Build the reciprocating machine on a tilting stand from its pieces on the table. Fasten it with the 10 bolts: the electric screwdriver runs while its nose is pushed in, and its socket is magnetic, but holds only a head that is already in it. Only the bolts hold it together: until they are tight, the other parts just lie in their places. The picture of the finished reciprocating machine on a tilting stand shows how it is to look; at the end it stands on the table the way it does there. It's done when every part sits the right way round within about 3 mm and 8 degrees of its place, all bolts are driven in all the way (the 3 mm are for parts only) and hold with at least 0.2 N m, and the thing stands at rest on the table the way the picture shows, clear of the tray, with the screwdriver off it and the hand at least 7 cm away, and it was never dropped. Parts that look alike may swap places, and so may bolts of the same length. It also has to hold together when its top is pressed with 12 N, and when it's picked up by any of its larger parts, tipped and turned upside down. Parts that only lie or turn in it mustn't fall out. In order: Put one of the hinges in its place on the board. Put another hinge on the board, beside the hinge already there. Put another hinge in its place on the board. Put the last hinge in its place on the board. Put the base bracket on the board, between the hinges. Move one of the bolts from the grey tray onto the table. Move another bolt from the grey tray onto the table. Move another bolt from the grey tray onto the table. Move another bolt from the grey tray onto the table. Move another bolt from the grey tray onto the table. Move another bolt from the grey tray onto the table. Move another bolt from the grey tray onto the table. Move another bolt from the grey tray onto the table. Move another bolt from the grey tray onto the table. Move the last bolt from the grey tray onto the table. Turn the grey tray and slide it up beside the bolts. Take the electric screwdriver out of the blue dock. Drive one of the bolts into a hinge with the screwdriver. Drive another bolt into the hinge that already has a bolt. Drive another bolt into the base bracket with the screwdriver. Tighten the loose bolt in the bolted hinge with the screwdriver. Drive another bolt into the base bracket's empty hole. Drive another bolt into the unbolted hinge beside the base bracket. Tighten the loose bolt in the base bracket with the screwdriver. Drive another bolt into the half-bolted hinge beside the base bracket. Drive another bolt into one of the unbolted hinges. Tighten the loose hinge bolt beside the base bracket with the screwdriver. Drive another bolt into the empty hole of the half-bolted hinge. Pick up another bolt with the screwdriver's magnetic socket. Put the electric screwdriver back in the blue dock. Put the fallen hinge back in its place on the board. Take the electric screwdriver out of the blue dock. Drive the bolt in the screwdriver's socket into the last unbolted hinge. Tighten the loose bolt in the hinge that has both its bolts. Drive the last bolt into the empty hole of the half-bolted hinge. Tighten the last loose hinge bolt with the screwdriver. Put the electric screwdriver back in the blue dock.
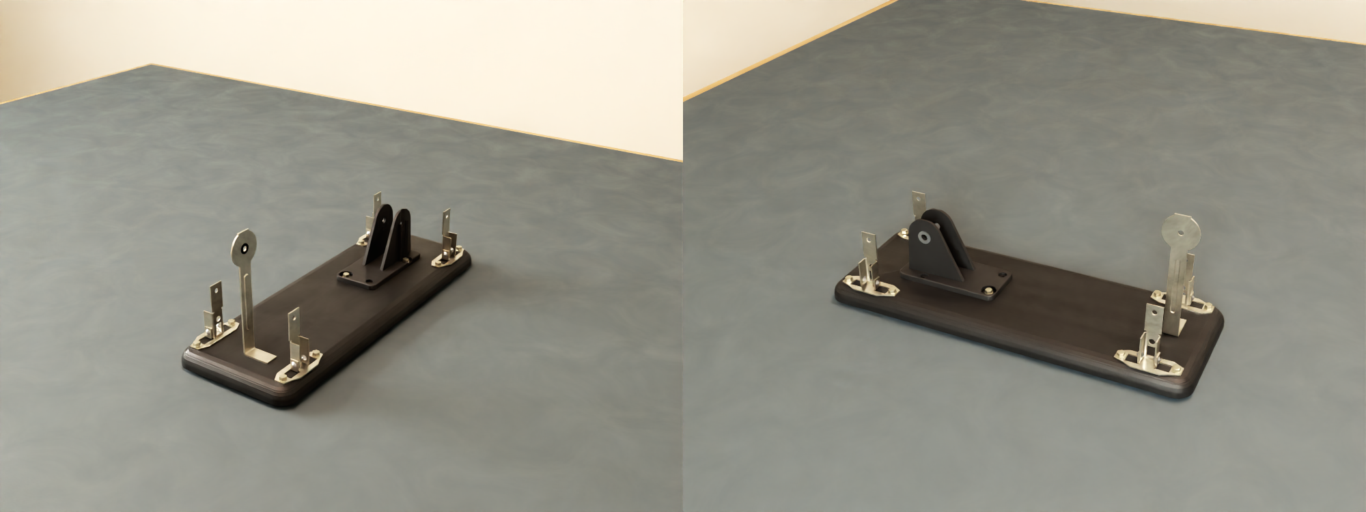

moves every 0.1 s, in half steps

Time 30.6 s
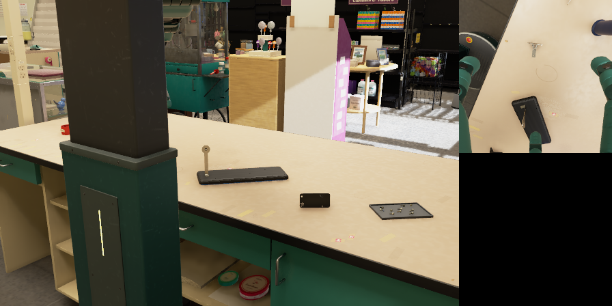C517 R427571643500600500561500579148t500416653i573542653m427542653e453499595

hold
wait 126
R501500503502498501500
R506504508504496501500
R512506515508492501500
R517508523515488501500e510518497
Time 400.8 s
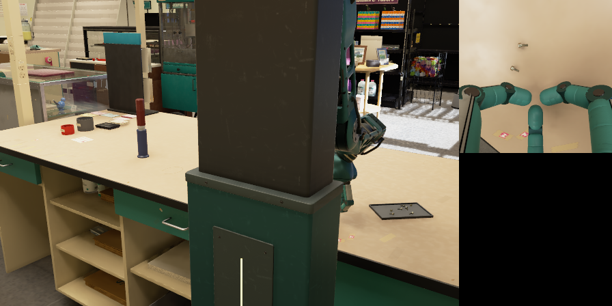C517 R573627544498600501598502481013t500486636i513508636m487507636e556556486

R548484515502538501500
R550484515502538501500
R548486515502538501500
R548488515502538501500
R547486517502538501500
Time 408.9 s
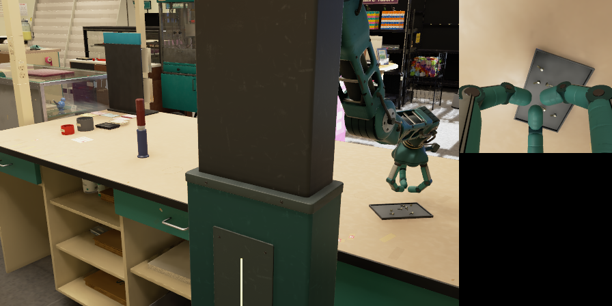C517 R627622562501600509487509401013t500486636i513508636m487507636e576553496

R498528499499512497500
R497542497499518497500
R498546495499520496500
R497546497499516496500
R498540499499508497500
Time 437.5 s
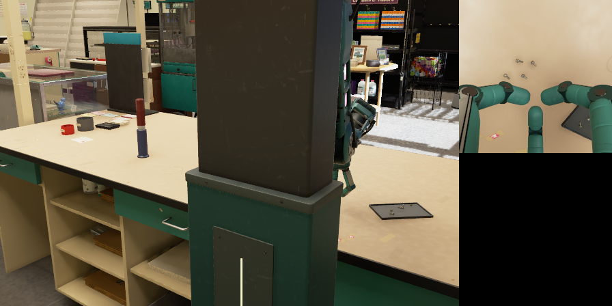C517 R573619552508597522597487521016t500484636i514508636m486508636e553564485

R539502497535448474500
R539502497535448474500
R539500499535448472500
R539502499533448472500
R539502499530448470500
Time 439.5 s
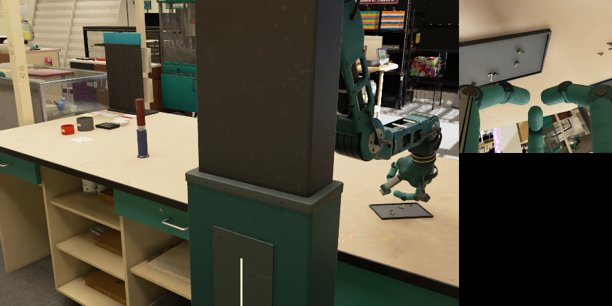C517 R613619553466577554419447525017t500484636i514508636m486508636e567561485

R535498502484446462500
R535498504482448462500
R532498505480448461500
R532498505475450462500
R531496507474450461500
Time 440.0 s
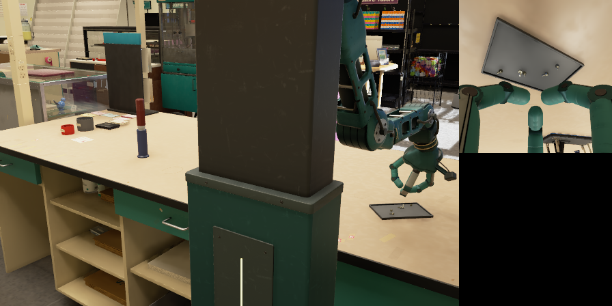C517 R623619554478595523403481486017t500484636i514508636m486508636e571557492

R530498504475452463500
R528502504476458466500
R518510502482470474500
R510516501490482486500
R504512499496494494500
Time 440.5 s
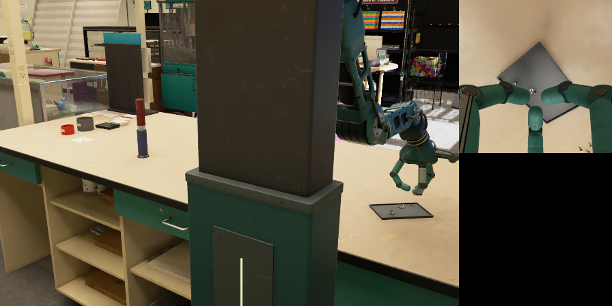C517 R630621554499600501410499456017t500484636i514508636m486508636e571555497

hold
hold
R500500500
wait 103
R491504501500502500500t500505500i496498500m504498500
R473512505500508500500
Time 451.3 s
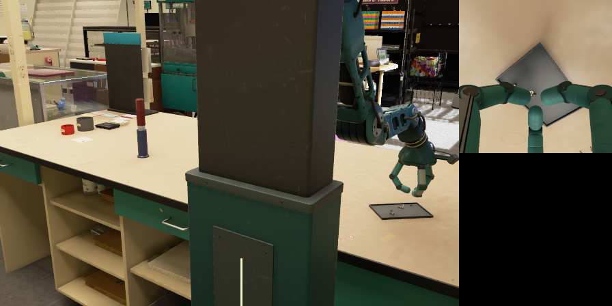C517 R629622554500600500410500457013t500486636i513508636m487507636e570555497

R452524509500512500500t500505500
R441536511500516500500t500503500i496498500m503498500
R449542507500514500500t500502498i497498498m504498498
R473542505t500506496i491495494m509495494
R491534501500502500500t500509494i489494491m512493491
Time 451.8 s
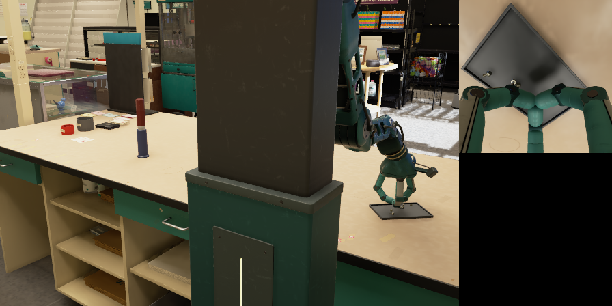C517 R618632556500600500406500466000t500492634i507504633m493504634e565557497

Rt500507496i492495494m508495494
R500504500t500498502i502501503m498501502
R500500500
Rt500498502m498501502
hold
hold
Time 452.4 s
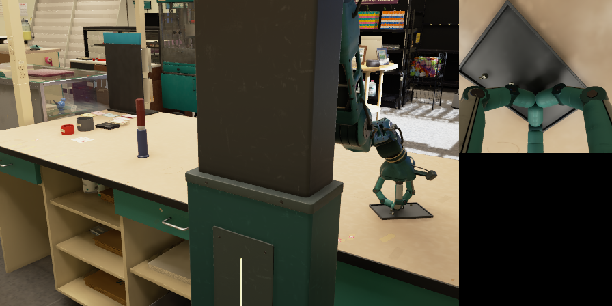C517 R618633556500600500406500466003t500490636i508505636m492505636e565557498

hold
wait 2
R504500501
R511500504
R515498505
R515498505
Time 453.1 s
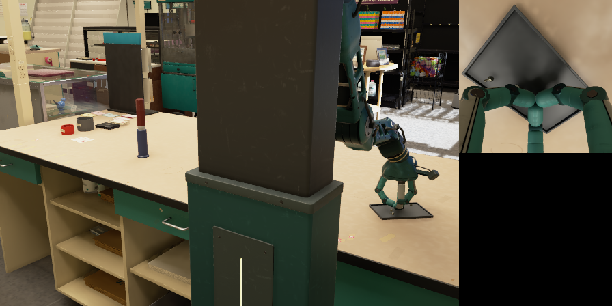C517 R620633556500600500406500466003t500490636i508505636m492505636e566556499

R515500505
R516500503
R518500504
R515500505
R511498504
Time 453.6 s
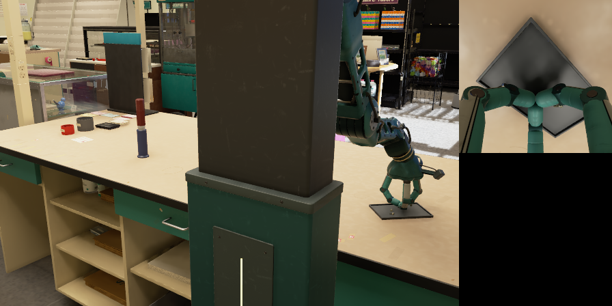C517 R624633558500600500406500466003t500490636i508505636m492505636e570553502

R506500502
hold
hold
hold
hold
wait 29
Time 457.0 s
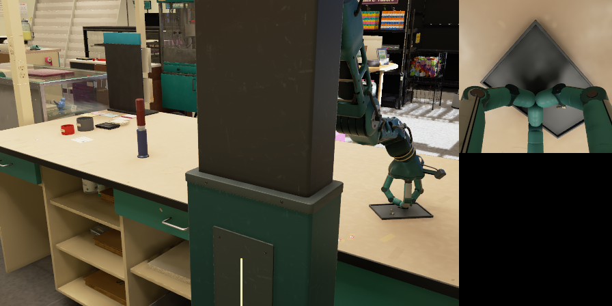C517 R624633558500600500406500466003t500490636i508505636m492505636e570553502

R500490500t500495500i505503500m495503500
R500468500t500493500i506504500m494504500
R502452501
R502448501
R502458501
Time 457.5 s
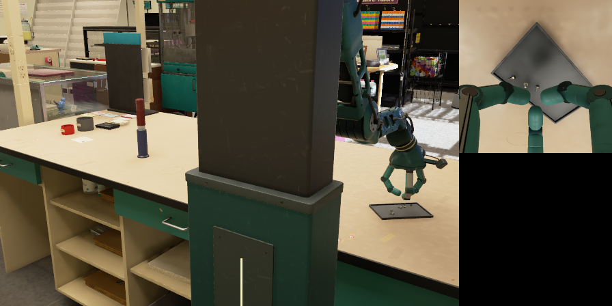C517 R625625558500600501406500466016t500484636i514508636m486508636e569554500

R500480500
R500496500
hold
hold
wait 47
R502498501500502500500t500495500i504502500m496502500
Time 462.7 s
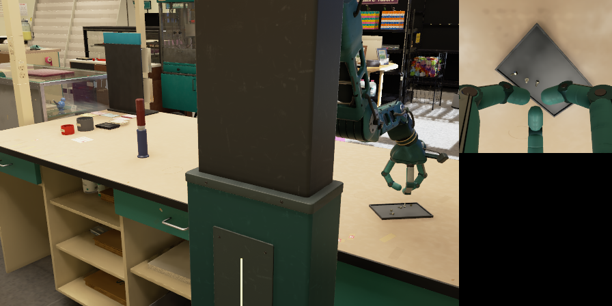C517 R625621558500600500406500466017t500483636i515508636m486508636e569555500

R504496501500510500500
R506492502500518500500
R508488503500524500500
R509486503500528500500
R512486502500530500500
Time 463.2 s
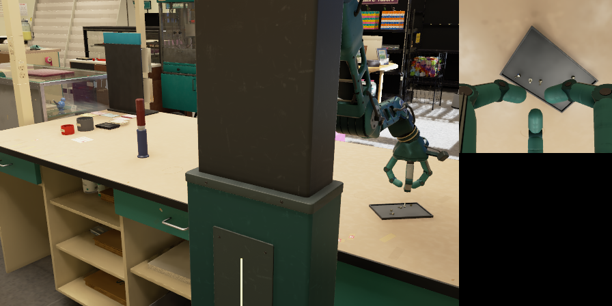C517 R626619559500600501401500483026t500479636i518511636m482510636e570553503

R510486501500528500500
R508488503500522500500
R506492502500516500500
hold
hold
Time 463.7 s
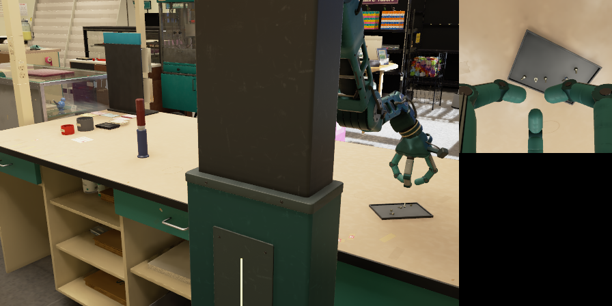C517 R628617559500600501400500501026t500478636i518511636m482510636e572550506

hold
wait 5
R500504500
R500518500e500520500
R500536500e500540500
R500548500e498552499
